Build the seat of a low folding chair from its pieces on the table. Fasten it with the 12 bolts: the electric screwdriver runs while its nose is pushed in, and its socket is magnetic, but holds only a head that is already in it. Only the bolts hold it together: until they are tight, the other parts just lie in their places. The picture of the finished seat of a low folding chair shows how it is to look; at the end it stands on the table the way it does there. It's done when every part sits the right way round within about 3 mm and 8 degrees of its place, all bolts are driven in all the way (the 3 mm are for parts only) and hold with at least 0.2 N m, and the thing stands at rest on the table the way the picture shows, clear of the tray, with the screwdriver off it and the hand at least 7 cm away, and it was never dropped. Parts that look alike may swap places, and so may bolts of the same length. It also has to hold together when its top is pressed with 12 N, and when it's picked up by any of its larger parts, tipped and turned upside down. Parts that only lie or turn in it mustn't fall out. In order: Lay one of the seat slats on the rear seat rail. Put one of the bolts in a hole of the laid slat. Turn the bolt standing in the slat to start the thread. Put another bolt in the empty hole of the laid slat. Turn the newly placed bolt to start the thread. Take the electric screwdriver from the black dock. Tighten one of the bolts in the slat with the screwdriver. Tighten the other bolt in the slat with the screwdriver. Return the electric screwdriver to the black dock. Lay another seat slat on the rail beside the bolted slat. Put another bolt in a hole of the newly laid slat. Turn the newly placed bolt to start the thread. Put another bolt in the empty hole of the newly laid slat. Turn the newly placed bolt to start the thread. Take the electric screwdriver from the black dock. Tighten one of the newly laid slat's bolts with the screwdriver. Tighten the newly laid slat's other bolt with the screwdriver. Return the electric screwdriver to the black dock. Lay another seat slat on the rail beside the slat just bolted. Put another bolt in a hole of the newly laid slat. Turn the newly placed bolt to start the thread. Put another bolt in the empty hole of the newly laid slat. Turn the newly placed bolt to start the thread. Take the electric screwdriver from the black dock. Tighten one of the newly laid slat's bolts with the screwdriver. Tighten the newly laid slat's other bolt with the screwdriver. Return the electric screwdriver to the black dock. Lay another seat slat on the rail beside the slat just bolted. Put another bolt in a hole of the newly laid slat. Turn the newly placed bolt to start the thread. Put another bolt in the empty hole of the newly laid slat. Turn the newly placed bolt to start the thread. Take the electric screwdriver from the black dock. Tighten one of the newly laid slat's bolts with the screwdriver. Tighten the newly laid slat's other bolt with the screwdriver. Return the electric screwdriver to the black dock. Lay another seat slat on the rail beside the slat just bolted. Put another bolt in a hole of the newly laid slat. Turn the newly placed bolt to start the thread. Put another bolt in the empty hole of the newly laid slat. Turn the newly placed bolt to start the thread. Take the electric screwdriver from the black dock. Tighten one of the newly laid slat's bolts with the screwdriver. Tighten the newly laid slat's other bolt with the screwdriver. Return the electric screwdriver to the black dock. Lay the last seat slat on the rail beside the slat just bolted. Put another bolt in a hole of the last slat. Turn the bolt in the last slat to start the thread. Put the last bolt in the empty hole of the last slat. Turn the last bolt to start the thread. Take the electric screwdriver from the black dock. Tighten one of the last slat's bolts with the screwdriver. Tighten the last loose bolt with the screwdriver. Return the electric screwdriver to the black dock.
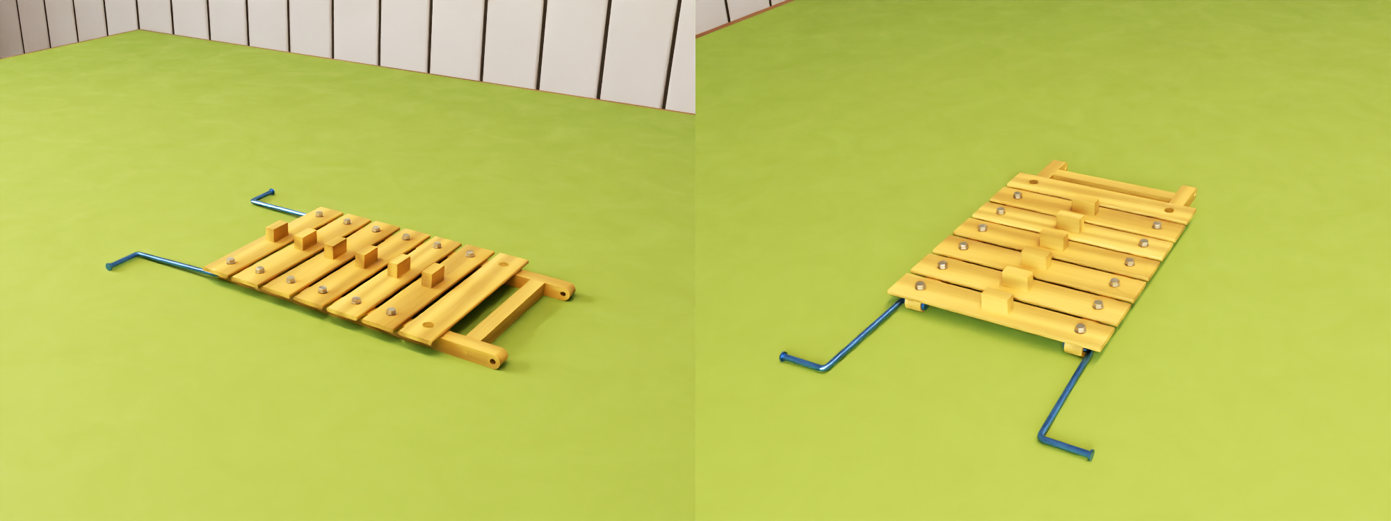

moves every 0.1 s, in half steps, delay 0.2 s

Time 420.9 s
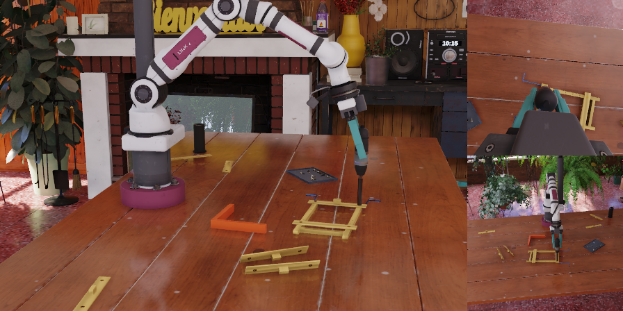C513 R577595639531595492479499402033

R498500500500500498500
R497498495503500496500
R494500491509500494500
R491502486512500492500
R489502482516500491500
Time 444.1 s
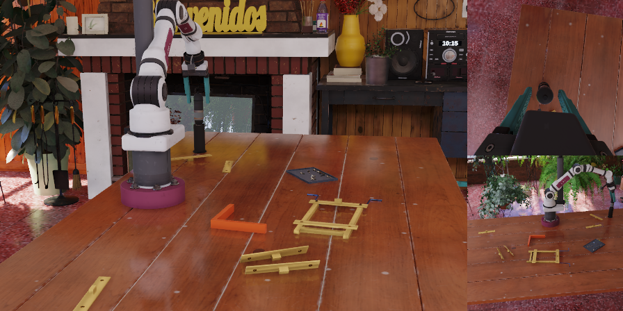C513 R470581810506594532599499483055

R517448477497514504473
R527478456495526507500
R538508440492538509500
R549534426490550510500
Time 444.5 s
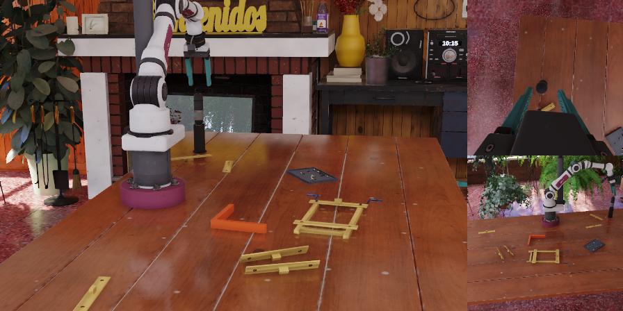C513 R473570805507595530596502473038

R551552418487560514500
R547564418487566516500
R541572418487570514500
R534580419487570512500
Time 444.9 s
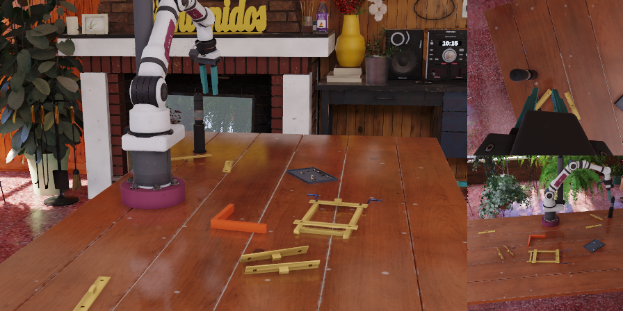C513 R483579789508598520576507436028

R530582418487568512500
R528582420488564510500
R527584424488560510500
R522586429490554508500
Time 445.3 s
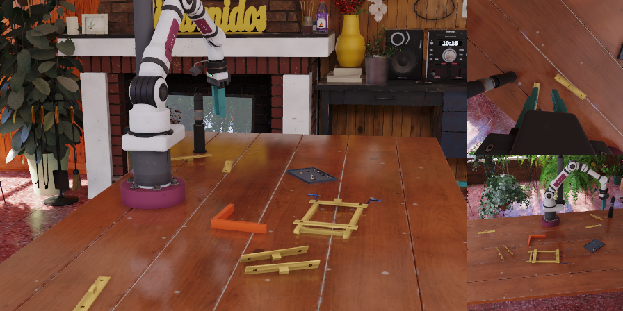C513 R489596772506599509535506407028

R517584434491546504500
R509580443491536502500
R505570454495526503500
R504552468498516502500
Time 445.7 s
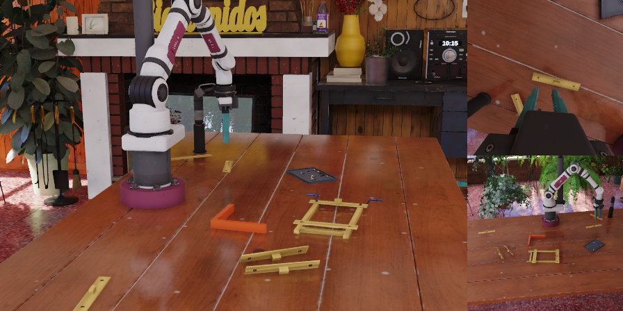C513 R492612760503600501504501400028

R505536483498510500500
R504522493498504500500
R501514496
hold
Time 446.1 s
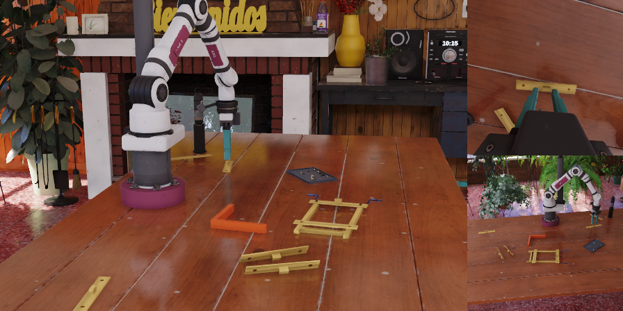C513 R493623754502600499492499400028

R500502500
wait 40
R500502500
R500504498
R500508498
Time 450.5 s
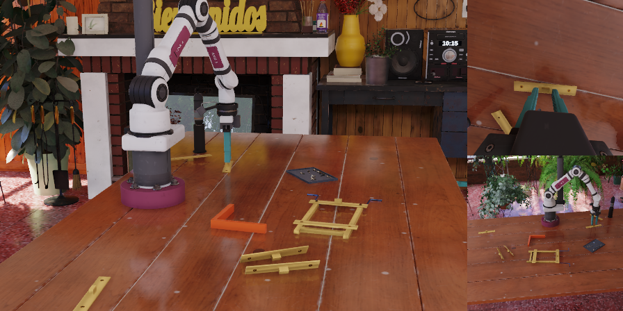C513 R493624754502600499493499400028

R500512500
R500512500
R500512500
R500510500
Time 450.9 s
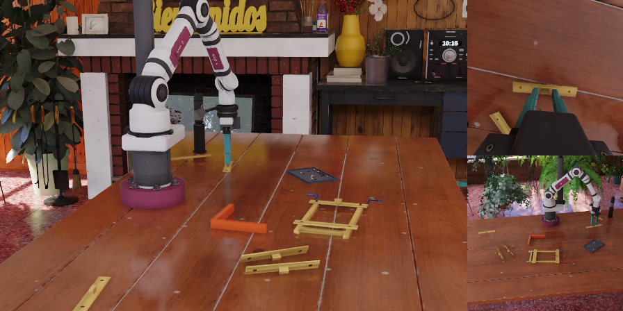C513 R493626754502600499493499400028

hold
R500502500
R500500500500500500496
hold
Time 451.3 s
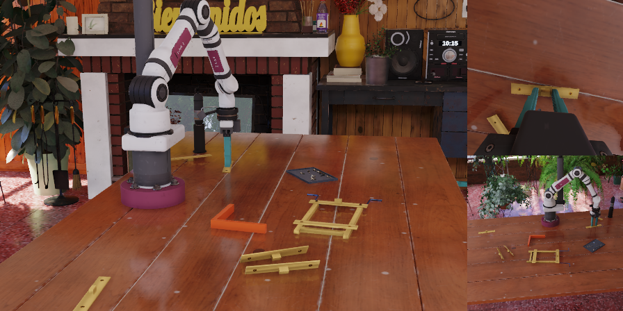C513 R493628754502600499493499400028

hold
hold
R500500498500500500496
hold
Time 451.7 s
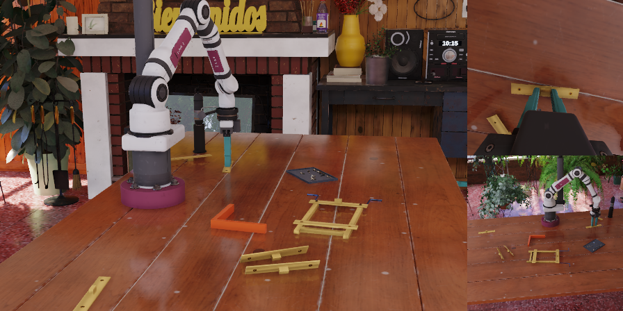C513 R493628754502600499493499400024

R500500500500500500496
hold
R500500500500500500496
hold
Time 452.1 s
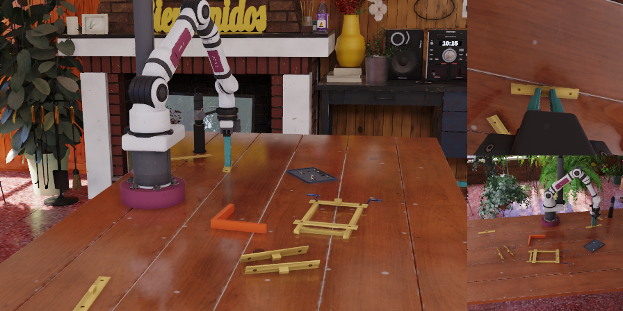C513 R493628754502600499493499400017

R500500500500500500496
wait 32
R500498500
R500496500
R500490502
R502486500
R505482493500502500500
R512480480500506500500
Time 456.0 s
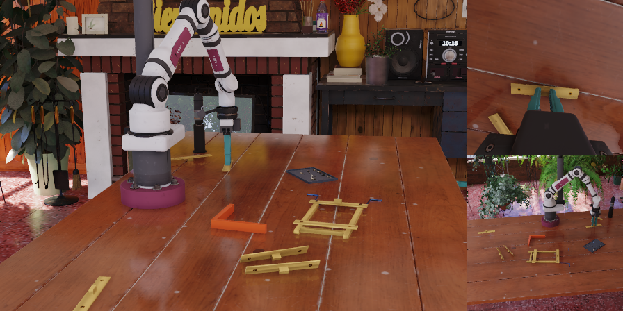C513 R494626754502600499493499400017

R522480462500512500500
R534482441500518500500
R546486423498526500500
R554490411498534500500
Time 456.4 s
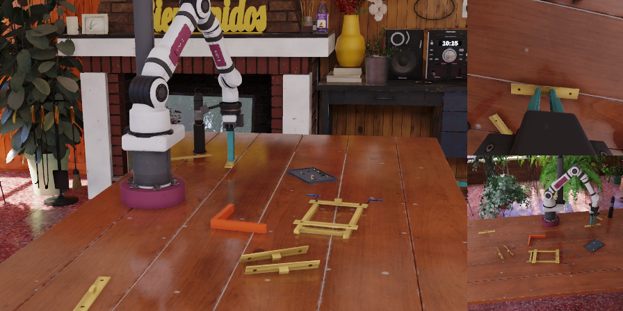C513 R497622748502600500486500401017

R557490405496538499500
R558486403496540499500
R556488403496544499500
R556490403496548499500
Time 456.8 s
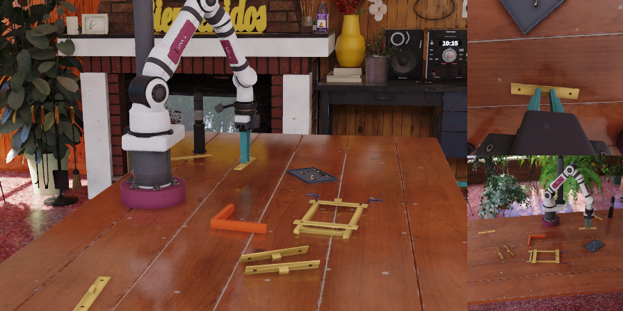C513 R508619730501600499462500407017

R558492401496552499500
R556496403496552499500
R554496403496552497500
R554494403496554497500
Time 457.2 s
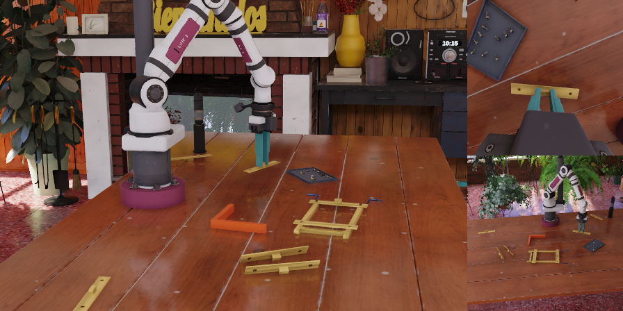C513 R520617710500600499432499426017

R555496405498554500500
R555500405498554500500
R556502403496552499500
R554506401496550499500
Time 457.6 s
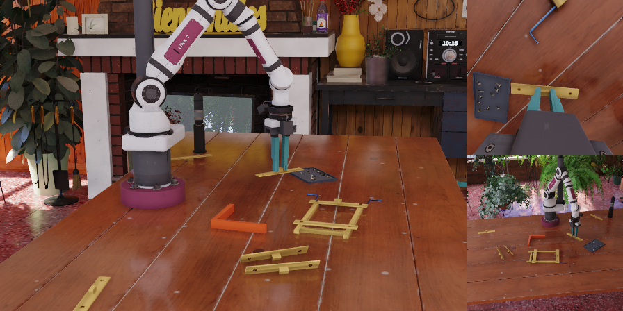C513 R533616687499600499407499462017

R554504401496550497500
R556500401496548497500
R556498401496544499500
R557502399496542499500
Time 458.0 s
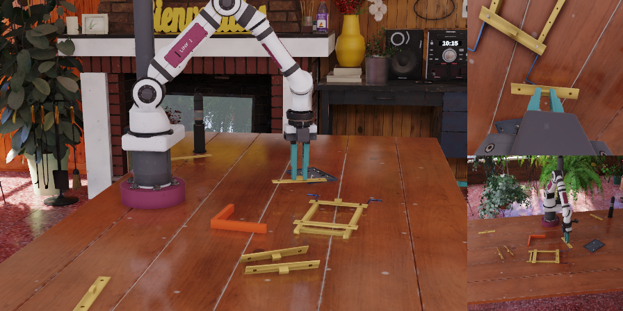C513 R545617667498600499400498497017

R557506405496536497500
R556508415498532498500
R546512432498524498500
R535516448498516498500
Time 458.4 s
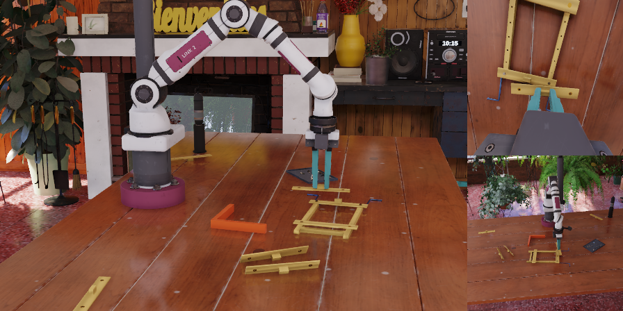C513 R557618648498600499403498525017

R523520468498510500500
R512522482
R504520493
R501516496
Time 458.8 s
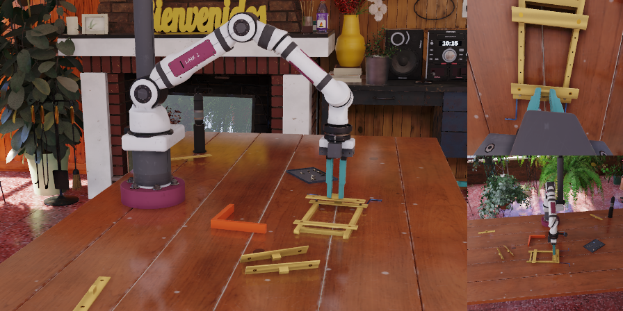C513 R562621640497600498405498533017

R500512498
R500506500
R500502500
hold
